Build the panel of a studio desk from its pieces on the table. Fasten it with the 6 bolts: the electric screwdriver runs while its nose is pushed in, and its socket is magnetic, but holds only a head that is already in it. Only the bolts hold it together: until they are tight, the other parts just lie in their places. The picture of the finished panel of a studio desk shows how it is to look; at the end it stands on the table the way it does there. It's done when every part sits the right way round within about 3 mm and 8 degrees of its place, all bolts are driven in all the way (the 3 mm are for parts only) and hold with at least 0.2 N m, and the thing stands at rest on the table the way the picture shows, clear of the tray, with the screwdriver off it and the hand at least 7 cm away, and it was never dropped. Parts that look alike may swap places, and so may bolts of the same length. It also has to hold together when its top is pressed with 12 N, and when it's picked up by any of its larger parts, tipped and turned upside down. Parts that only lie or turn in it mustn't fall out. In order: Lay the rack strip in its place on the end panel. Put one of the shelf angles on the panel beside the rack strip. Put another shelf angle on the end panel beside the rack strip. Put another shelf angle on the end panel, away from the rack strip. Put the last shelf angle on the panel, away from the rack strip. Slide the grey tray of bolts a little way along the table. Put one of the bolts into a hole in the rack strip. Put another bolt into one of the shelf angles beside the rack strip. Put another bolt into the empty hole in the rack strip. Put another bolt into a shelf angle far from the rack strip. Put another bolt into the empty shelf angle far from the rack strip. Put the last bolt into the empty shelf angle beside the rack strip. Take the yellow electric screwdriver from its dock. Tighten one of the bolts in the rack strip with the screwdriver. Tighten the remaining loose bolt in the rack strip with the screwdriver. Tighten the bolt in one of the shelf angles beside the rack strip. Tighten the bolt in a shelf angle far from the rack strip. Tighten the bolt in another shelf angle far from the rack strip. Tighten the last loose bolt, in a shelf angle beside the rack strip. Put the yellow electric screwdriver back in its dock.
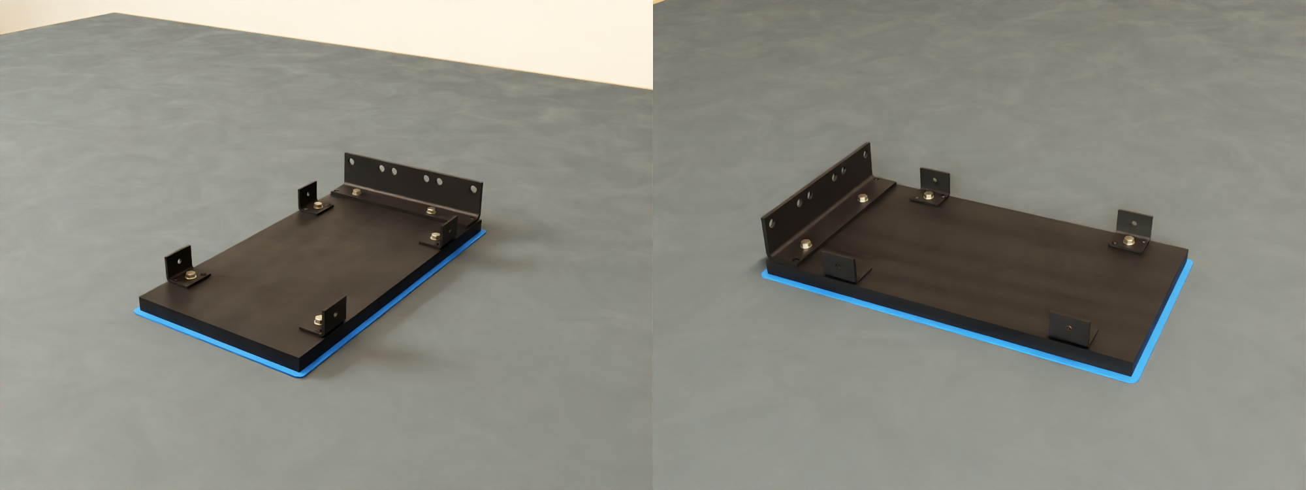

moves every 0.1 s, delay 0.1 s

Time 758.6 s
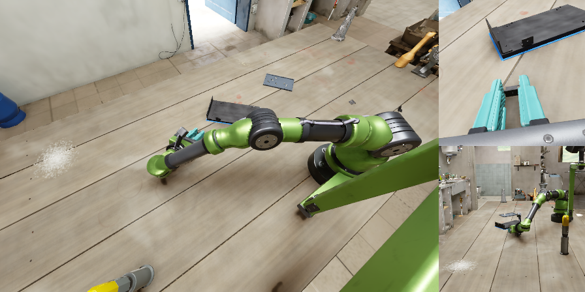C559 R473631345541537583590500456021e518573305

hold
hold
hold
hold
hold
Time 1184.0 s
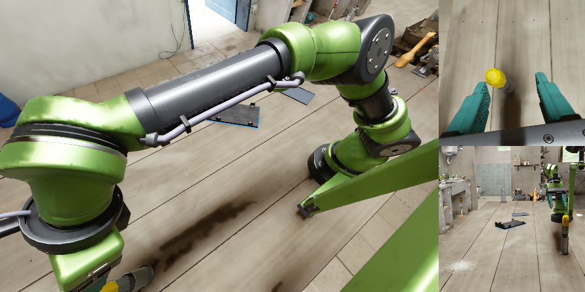C559 R445574239459581459430501572060e535531305

R503511479500500501500
R501508485501499502500
R500504491
R500502496
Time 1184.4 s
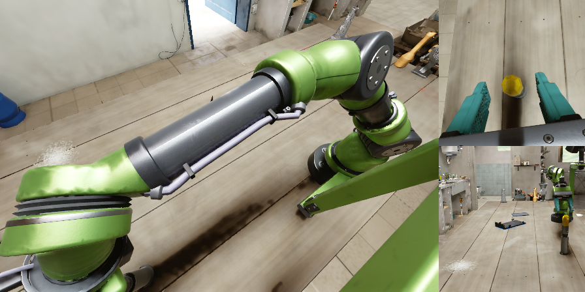C559 R446578231458581459431501572060e534533300

hold
R499500500
hold
hold
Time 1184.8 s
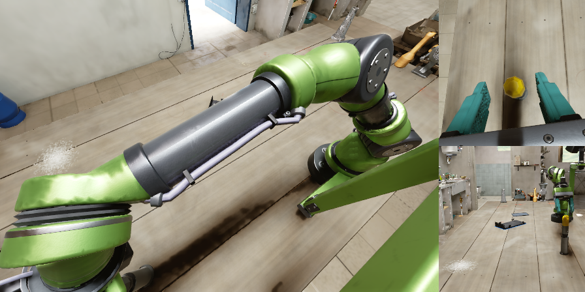C559 R446578231458581459431501572060e534534299

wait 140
R500500500500499500500
R500503499500497500500
R500506499500496500500
R499510499501495500500e493509503
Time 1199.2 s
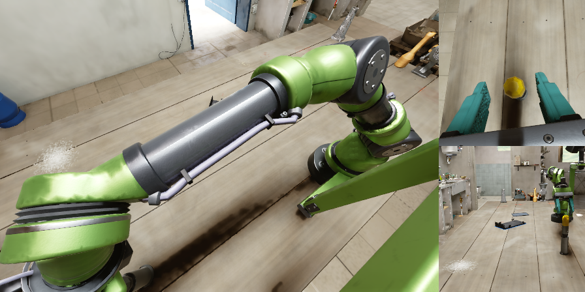C559 R446579231459581458429500570060e534534299

R498513498501495499500
R497515497501497498500
R497516496502499498500
R497516496503499498500
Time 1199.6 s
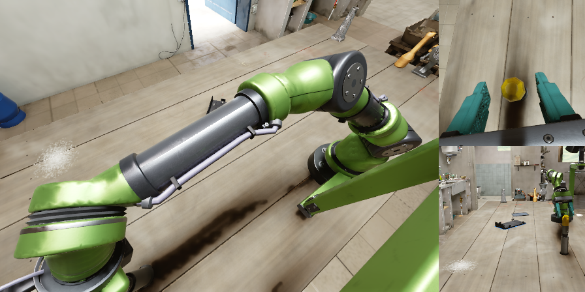C559 R445585229463582457425501566060e531538299

R496515496
R497516496502500498500e492516495
R497516496503500498500
R496516496502500498500e492518493
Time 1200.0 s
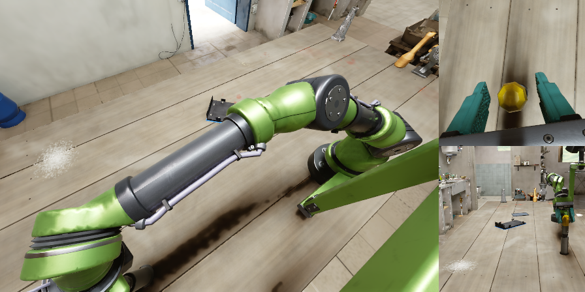C559 R444592228466585460424500566060e528544295

R497515496502500498500e492519494
R497514497502500498500e492520496
R498512497502500499486e493520497
R498510498e494519497
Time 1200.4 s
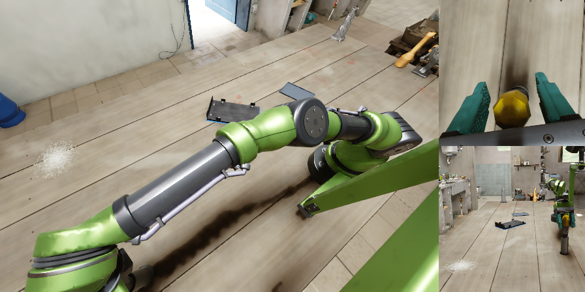C559 R442598226468587463424500565060e524552292

R497508499501500499500e495517497
R498505499e496514497
R500503499
R500501500
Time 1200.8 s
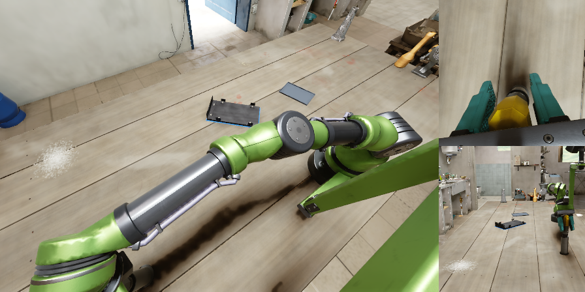C559 R442601225469588464424500565046e522560291

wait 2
R500500500500500500460
R500500500500500500460
R500500500500500500460
R500500500500500500460
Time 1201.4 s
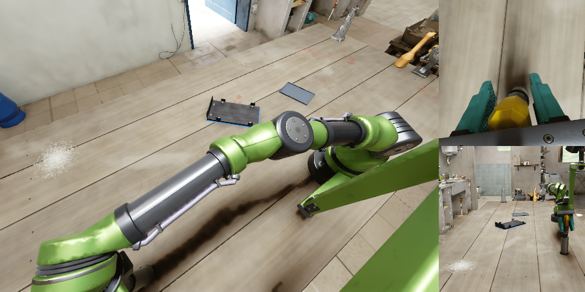C559 R442601226469588464424500565042e522560291

R500500500500500500490
R500500500500500500490
R500500500500500500490
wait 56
R500497500
R500494500
R501488501498500502500e499496510
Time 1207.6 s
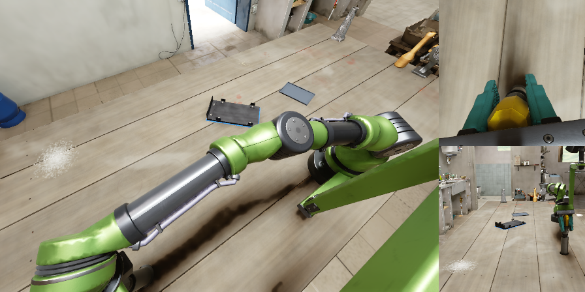C559 R442601226469588464424500565036e522560291

R502483503497500503500
R503481505496500503500
R505480505495500504500
R505479506495500504500
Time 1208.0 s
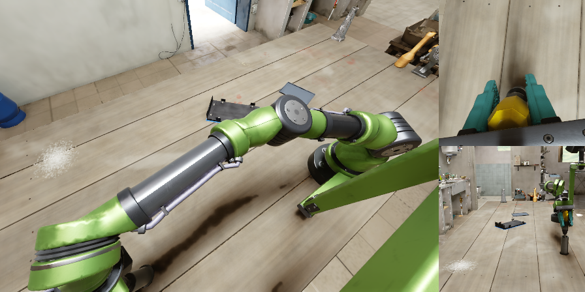C559 R443594227465585459424500565036e522557298

R505480505496500504500
R505480505496500503500
R505479505496500503500e503494516
R504478505497500503500
